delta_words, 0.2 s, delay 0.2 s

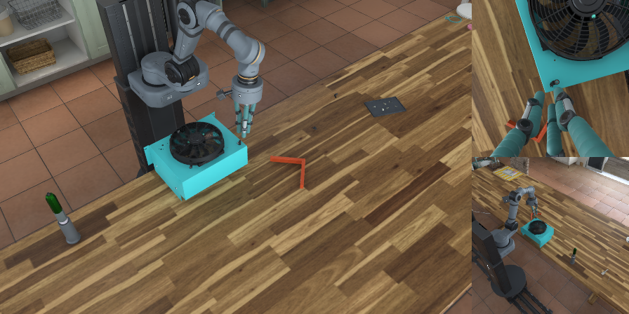R -13 1008 1086, -9 99 -11, -88 -3 47, 19. Base. Camera 1205, -3 72 69, 100 4 0

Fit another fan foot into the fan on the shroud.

R right 1 up 2 away 1 tipaway 6 ccw 5 tipright 5 B500500500
